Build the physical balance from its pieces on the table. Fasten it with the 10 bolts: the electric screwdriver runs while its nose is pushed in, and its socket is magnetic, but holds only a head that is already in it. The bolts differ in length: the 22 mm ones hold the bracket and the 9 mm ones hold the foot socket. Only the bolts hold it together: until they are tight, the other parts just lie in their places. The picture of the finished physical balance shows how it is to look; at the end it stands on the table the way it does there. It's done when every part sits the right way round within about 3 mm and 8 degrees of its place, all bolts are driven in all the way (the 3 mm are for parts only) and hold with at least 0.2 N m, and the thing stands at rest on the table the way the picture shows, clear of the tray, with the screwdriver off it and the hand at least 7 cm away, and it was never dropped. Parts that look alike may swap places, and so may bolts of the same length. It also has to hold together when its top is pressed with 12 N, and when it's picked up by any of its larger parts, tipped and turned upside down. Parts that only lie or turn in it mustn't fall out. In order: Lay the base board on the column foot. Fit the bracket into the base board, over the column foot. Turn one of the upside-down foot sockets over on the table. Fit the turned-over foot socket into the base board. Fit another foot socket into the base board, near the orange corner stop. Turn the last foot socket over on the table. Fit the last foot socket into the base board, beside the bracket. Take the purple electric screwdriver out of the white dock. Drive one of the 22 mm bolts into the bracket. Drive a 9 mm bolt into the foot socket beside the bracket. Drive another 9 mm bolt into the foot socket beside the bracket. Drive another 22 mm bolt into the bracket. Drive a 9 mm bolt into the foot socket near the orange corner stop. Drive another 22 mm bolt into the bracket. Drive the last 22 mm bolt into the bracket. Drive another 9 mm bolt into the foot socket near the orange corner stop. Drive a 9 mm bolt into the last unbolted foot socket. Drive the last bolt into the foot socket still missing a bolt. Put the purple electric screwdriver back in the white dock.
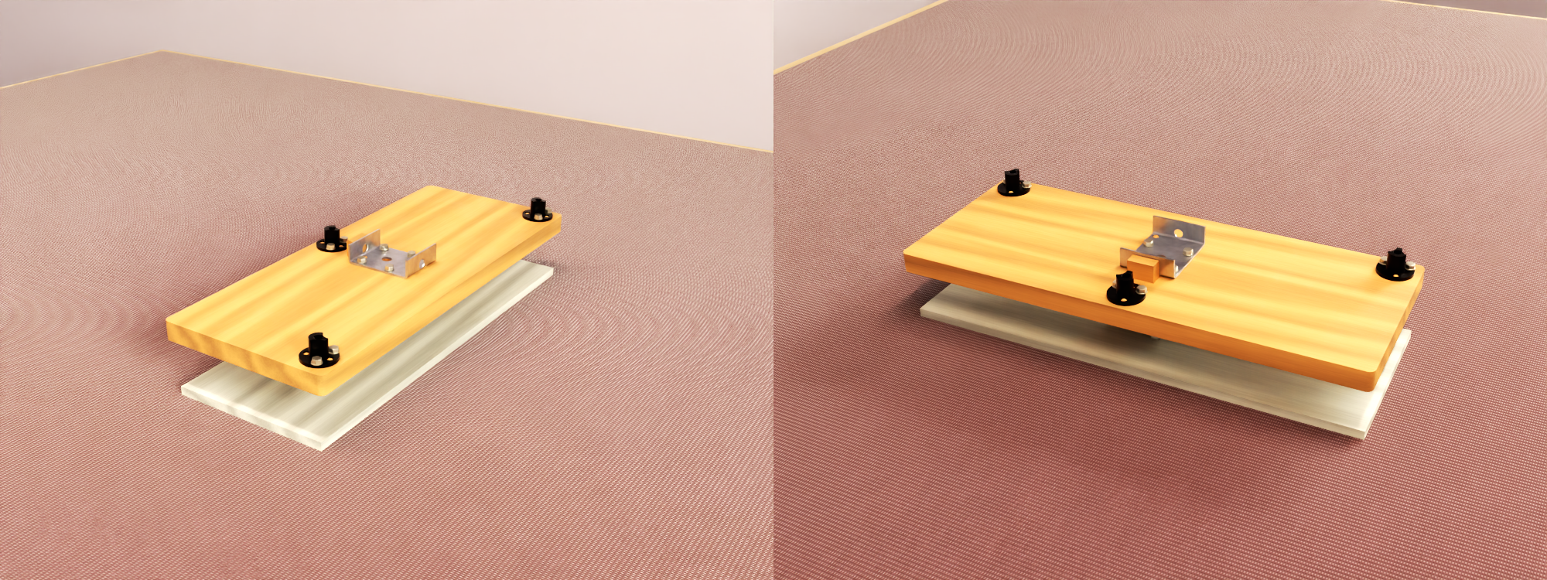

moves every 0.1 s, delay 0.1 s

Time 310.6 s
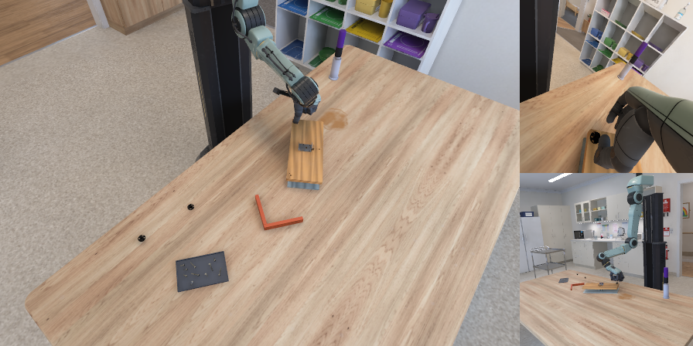C551 R542716498492600505545499589015t522532629i523580631m508552589r487548579e490639534

R536499517497500493500
R539500517497500492500
R539500517497500492500
R533499514497500492500
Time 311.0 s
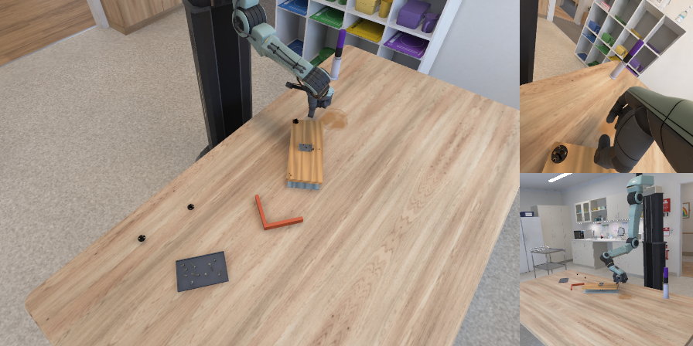C551 R559716506501600500545500589015t522532629i523580631m508552589r487548579e491639536

R527499511497501493500
R517499507
R507500503500500498500
hold
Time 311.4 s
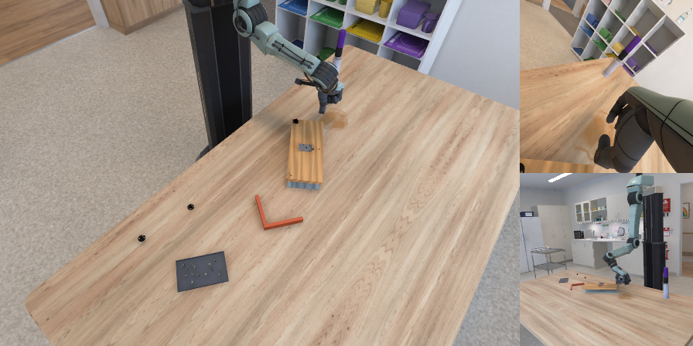C551 R567716509507600497545499589015t522532629i523580631m508552589r487548579e491639537

hold
hold
hold
hold
hold
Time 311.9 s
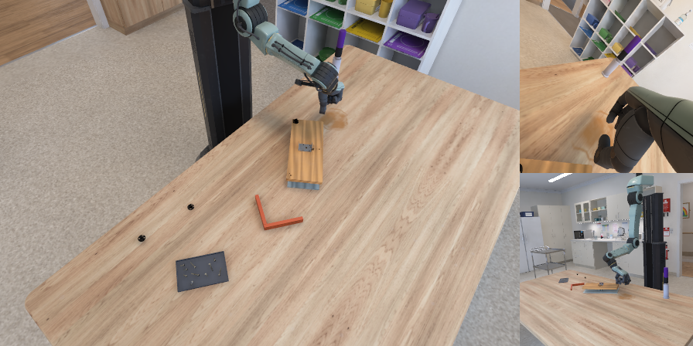C551 R567716509508600497545499589015t522532629i523580631m508552589r487548579e491639537

hold
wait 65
R497498498500502501500t500501500
R488494492499508503500
R480492487499513505500
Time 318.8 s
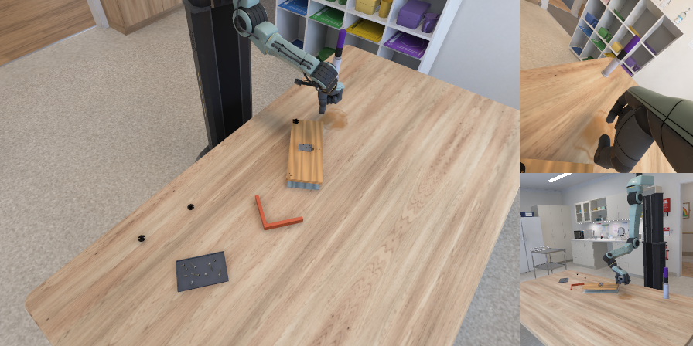C551 R565714507505600496550501587014t522533629i523580631m508552589r487548579e490639538

R477493485499515507500
R477494484498516507500
R476495484499517507500
R475496483499517507500
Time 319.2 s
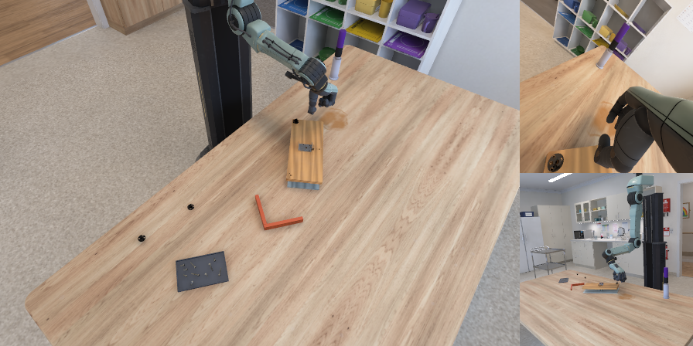C551 R554712500494600495569507572014t522533629i523580631m508552589r487548579e485640542

R475498483499517507500
R476499483498517507500
R475499483498517507500
R474499483499517507500
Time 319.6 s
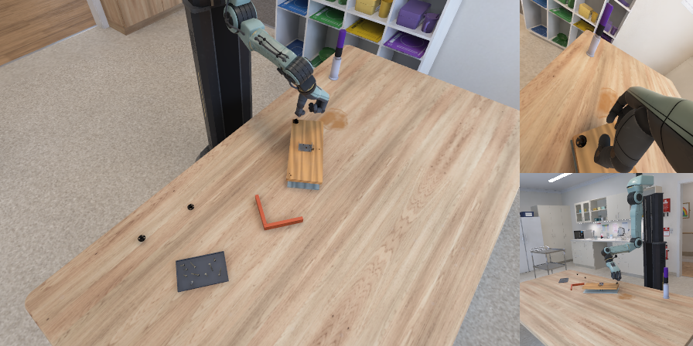C551 R542711492483599496585516551014t522533629i523580631m508552589r487548579e481640546

R475499482499517507500
R475499482498517506500
R474499482498517506500
R474499481498517506500
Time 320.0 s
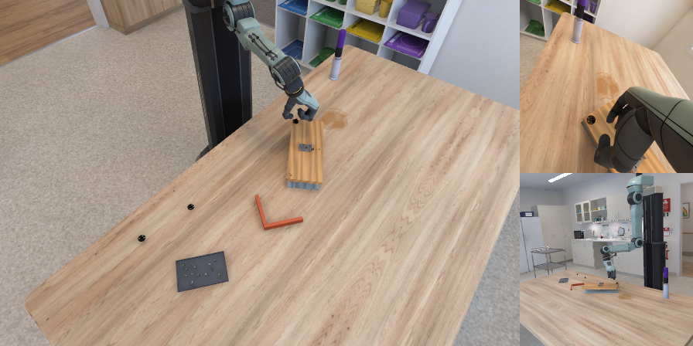C551 R531710485474597501593525527014t522533629i523580631m508552589r487548579e480640548

R475498480498518505500
R474499481498518505500
R473501480498517506500
R473502480498517505500
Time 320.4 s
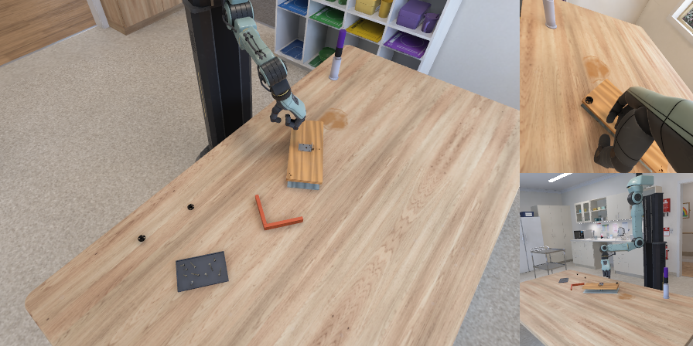C551 R519710476468595507595532500014t522533629i523580631m508552589r487548579e480640548

R473502480498518505500
R472503480498518505500
R473504480498517504500
R473504479497517504500
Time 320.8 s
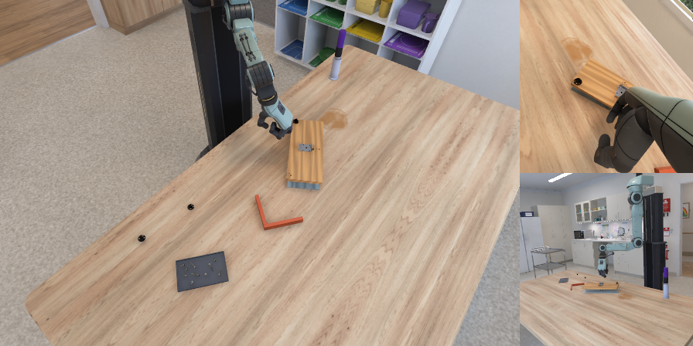C551 R506711467466593514589537474014t522533629i523580631m508552589r487548579e481640547

R472502478497518504500
R471502479497518504500
R471503480497517504500
R470503480497517503500
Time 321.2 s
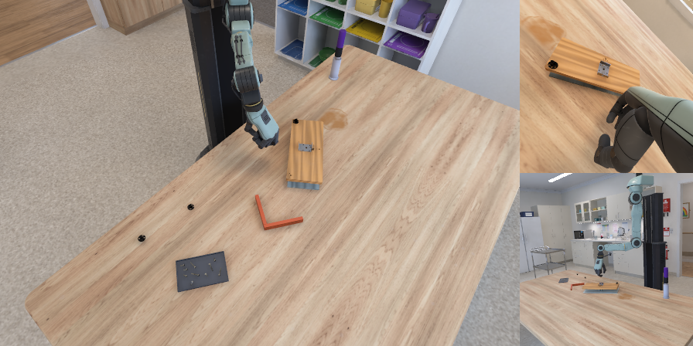C551 R494712459466592521576540449014t522533629i523580631m508552589r487548579e481640544

R470503480497518503500
R471503480497518503500
R471502480496518503500
R471502481496517503500
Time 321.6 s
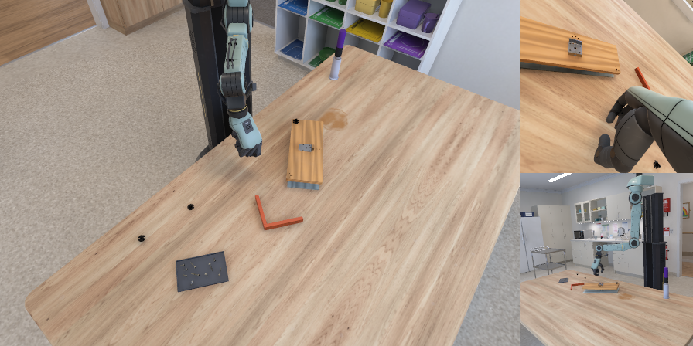C551 R481714450469591526558540429014t522533629i523580631m508552589r487548579e481640539

R469503480496517503500
R469503478495518503500
R468503477495518502500
R468503476495517502500
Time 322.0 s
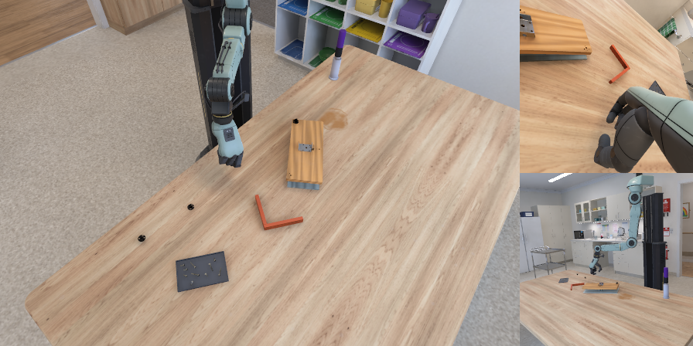C551 R467715441474592529534537413014t522533629i523580631m508552589r487548579e479639533

R468502477495517502500
R467501478495517502500
R467501478494517502500
R467502479494517502500
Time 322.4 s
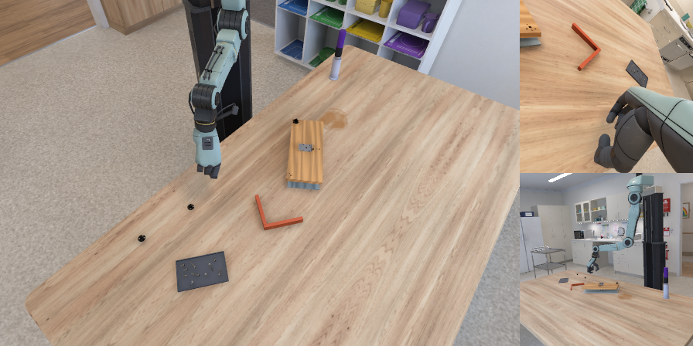C551 R453716431480594529509531405014t522533629i523580631m508552589r487548579e476638525

R467503478494517502500
R466503477493518501500
R466502477493517501500
R466502477493517501500
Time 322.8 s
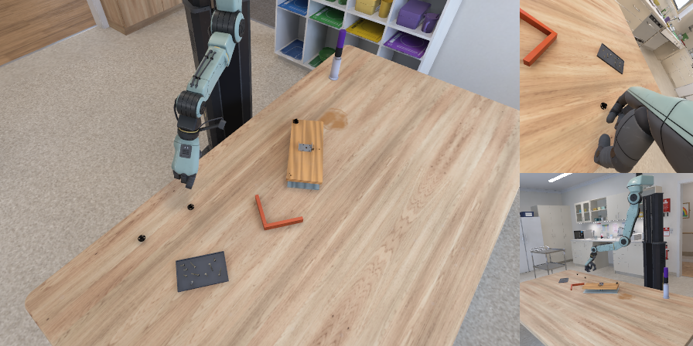C551 R438718421487596525482522404014t522533629i523580631m508552589r487548579e471635516

R466503476493517502500
R466503475492517502500
R465503476492516501500
R465503476492516501500
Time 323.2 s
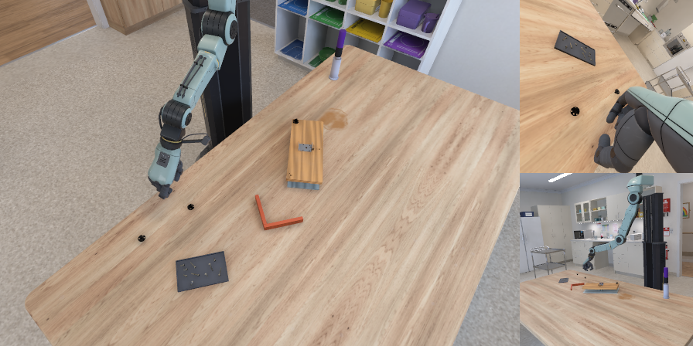C551 R423719410491598518457513410014t522533629i523580631m508552589r487548579e465630505

R466502477492515501500
R469502479492513501500
R474501482493511500500
R479500485494510500500
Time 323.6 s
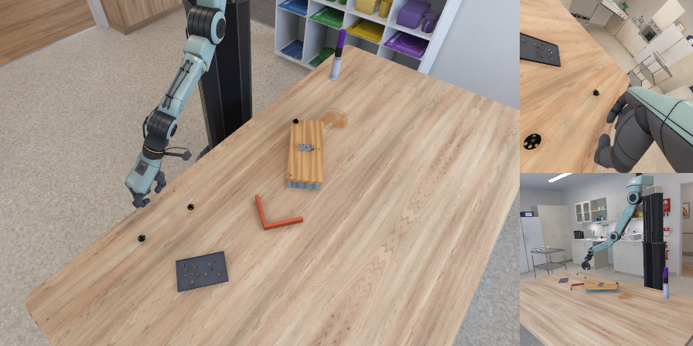C551 R409720400495599509439504421014t522533629i523580631m508552589r487548579e457621492

R487499490496506501500
hold
R500500500
hold
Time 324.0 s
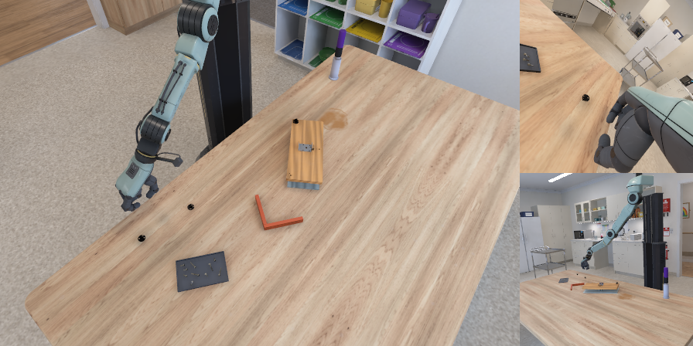C551 R406720398494600506435501424014t522533629i523580631m508552589r487548579e455617487

hold
R500501500e500502500
R500507500e500507500
R500515500e500515500
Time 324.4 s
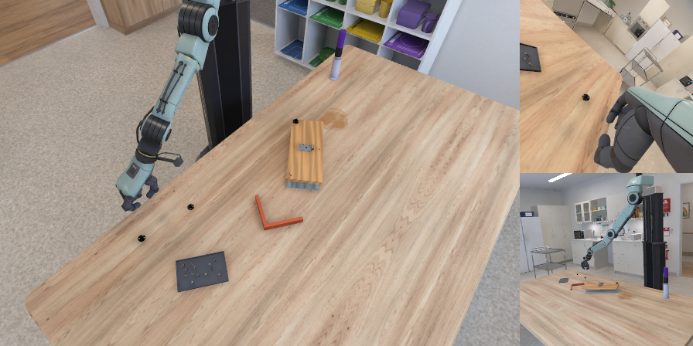C551 R406722398494600506435501424014t522533629i523580631m508552589r487548579e455618487

R500519500e500520500
R500516500e501518501
R500509500e501511501
hold
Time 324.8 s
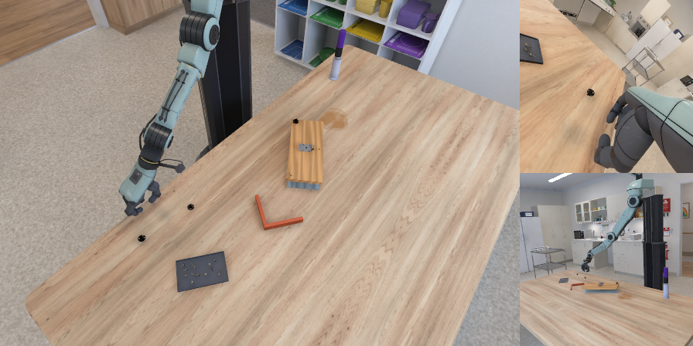C551 R406728398494600506435501424014t522533629i523580631m508552589r487548579e455625488

hold
hold
hold
hold
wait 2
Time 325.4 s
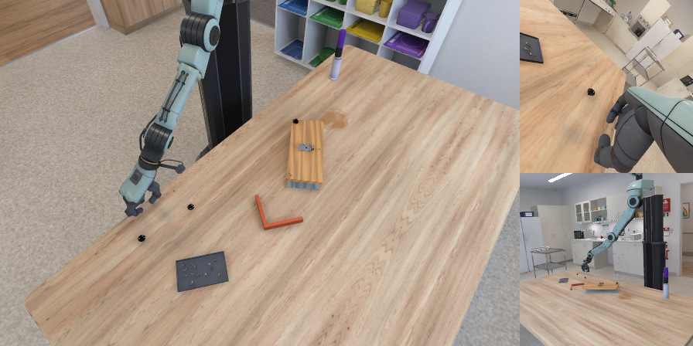C551 R405728398494600506435501424014t522533629i523580631m508552589r487548579e455625488

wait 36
R502500500
R510501501499497498500
R520502503498492496500
R529503504497488495500
R535503504497486494500
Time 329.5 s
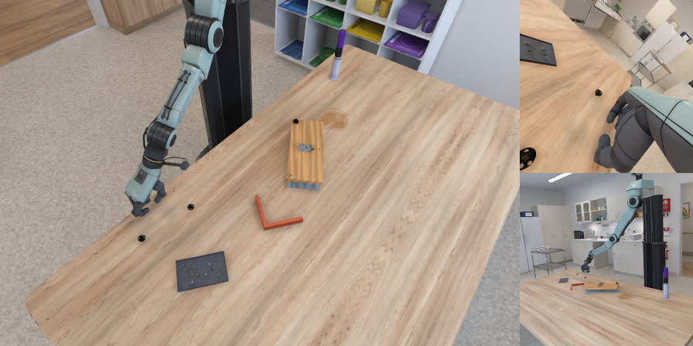C551 R414729399498600503444502417014t522533629i523580631m508552589r487548579e458631495

R539504505497485493500
R540504506496485492500
R538504505496485492500
R534504504496487493500
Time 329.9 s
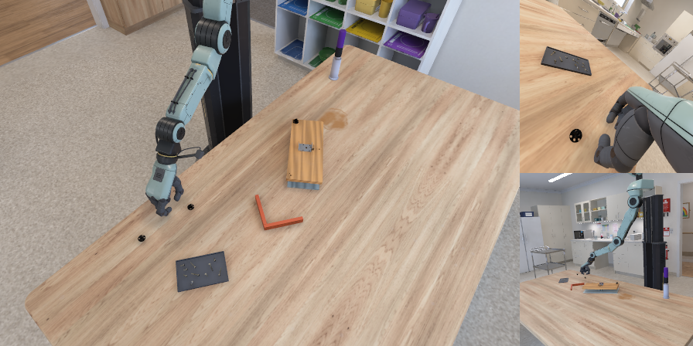C551 R431731401508600499464502407014t522533629i523580631m508552589r487548579e463637504

R527505503497490494500
R520507503498492496500
R511509501
R504512501500499498500
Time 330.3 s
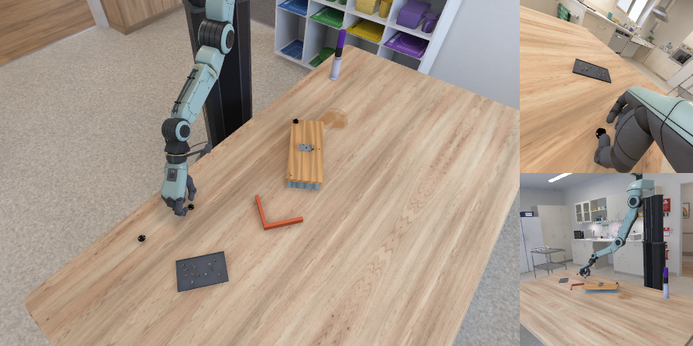C551 R440734402514599497476500403014t522533629i523580631m508552589r487548579e464638505

R500510499
R499507500
hold
R500501501
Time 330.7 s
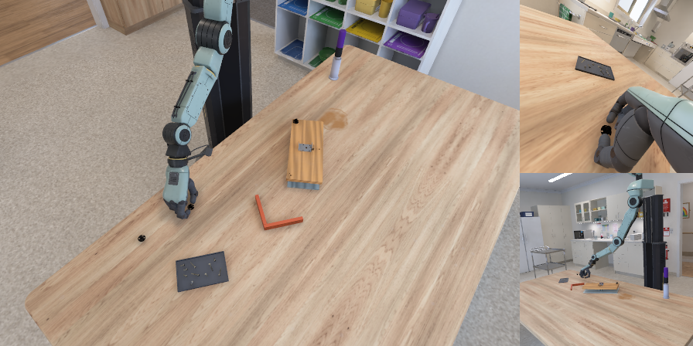C551 R440737402515599497476501403014t522533629i523580631m508552589r487548579e463636503

hold
Ri500499500
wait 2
R500502500
hold
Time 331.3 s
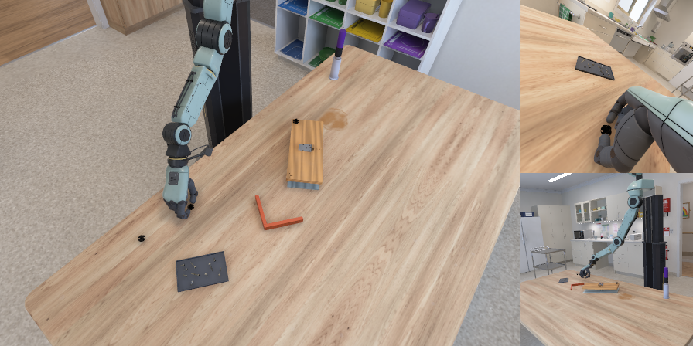C551 R440737402515599497476501403013t522533629i523579630m508552589r487548579e463636502

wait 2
Rt501501500
hold
Ri500501500
R501502501
Rt500503500i501497500
Rt499504501i500496501
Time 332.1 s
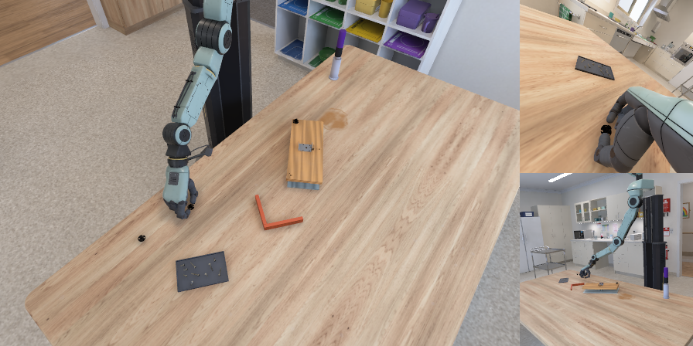C551 R440737402515599497476501403012t523534628i523579630m508552589r487548579e463636502

hold
Rt500503500i500496500
Ri501495500
hold
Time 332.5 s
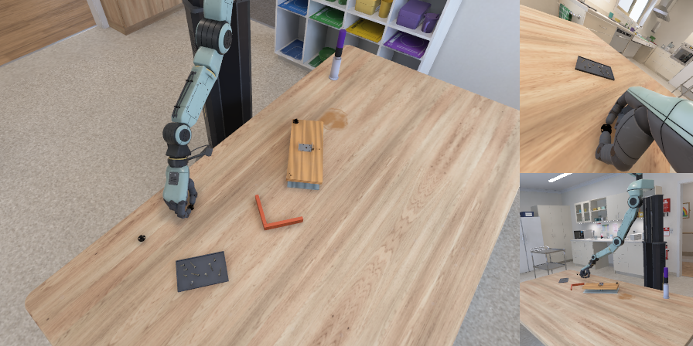C551 R440737402515599497476500403006t522538629i524574631m508552589r487548579e463636502

Rt500498499i500499499
R501502501t500500499i500498499m500500497r500500497
R501498501i500499499m500499496r500500496
R501493501t500502500i500498500
R500490500m500500496r500500497
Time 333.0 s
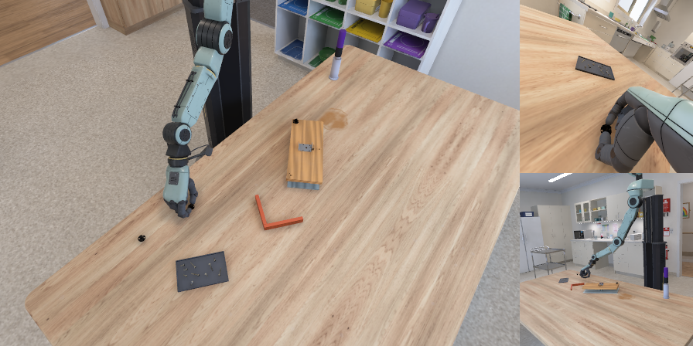C551 R441735402515599497476501403006t522537628i524574630m508551586r487549576e463637504

R500491500r500501497
R499494499t500503499
R499498499i500498499m500501499
hold
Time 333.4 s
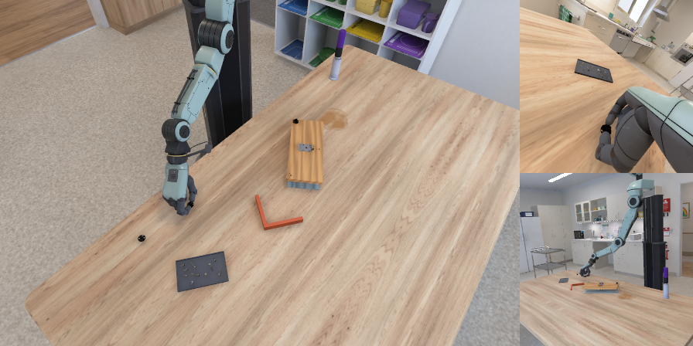C551 R440733402515599497476501403007t522537628i524574631m508552583r487549573e464638505

hold
hold
hold
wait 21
Rt500502500
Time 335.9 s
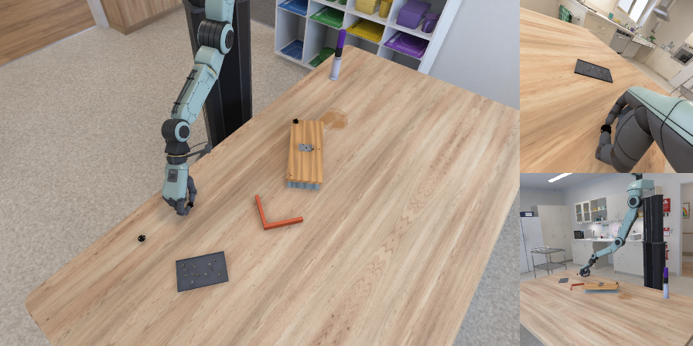C551 R440733402515599497476501403007t522537628i524574631m508553582r487550573e464638505

hold
hold
Ri500497499
hold
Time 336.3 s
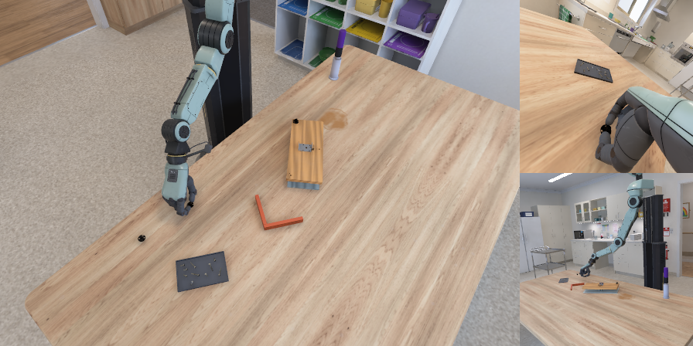C551 R440733402515599497476501403007t522537629i524573631m508553582r487550573e464638505

Rt500503499
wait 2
R501499500
R509494501500496500500t500502499
R518489503500491500500
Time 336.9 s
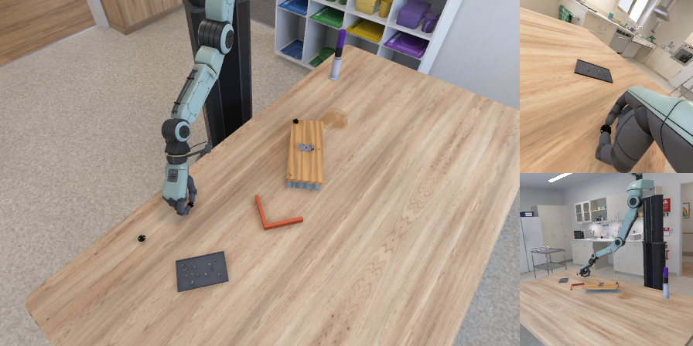C551 R442732402515599497478501402007t522537629i524573631m508553582r487550573e464638506

R524487505500487500500
R527487506500485500500t500503499
R529490506500483500500
R531494505500482499500
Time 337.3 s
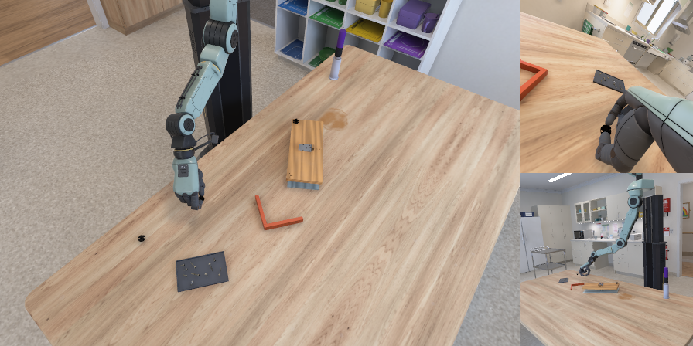C551 R453726405514599500500500400007t522537629i524573631m508553582r487550573e468641511

R533495505500482499500
R534496506500482499500
R534496506500482499500
R533496506501481499500
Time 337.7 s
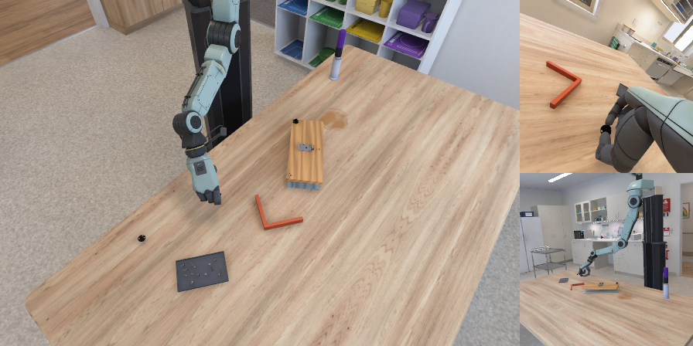C551 R468724407514599504527500404007t522537629i524573631m508553582r487550573e470641511

R532496505501481499500
R532495504500482499500
R532495505500482499500
R533495505500482499500
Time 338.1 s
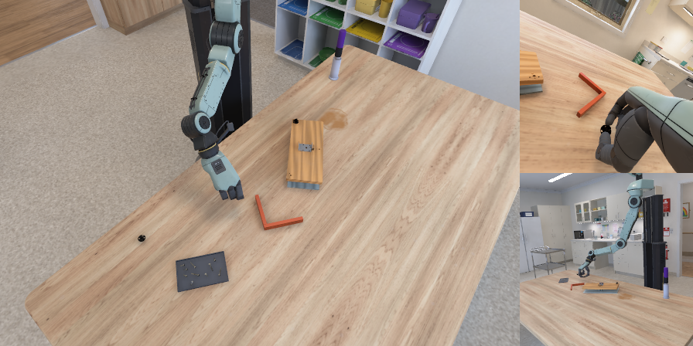C551 R482722410513599508553500415007t522537629i524573631m508553582r487550573e472641509

R532495505500482500500
R531494505500482500500
R531493505501482499500
R531493505501482499500t501503498
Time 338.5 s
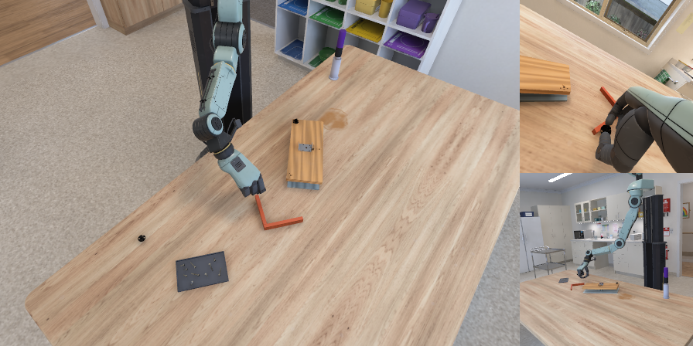C551 R496720413510599511574500433007t522537629i524573631m508553582r487550573e475639505

R532494504500482499500
R533495504500482499500
R533495505501482500500
R532494505501482500500
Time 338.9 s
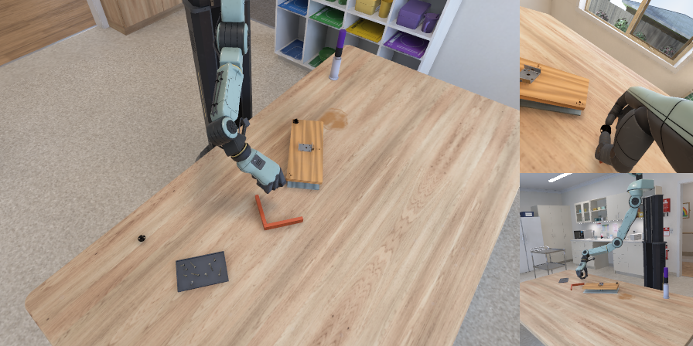C551 R510717415506599513590500456007t523537629i524573631m508553582r487550573e479636499

R532495505500482499500
R531497506500483499500
R527502506500485500500
R522508506500488500500
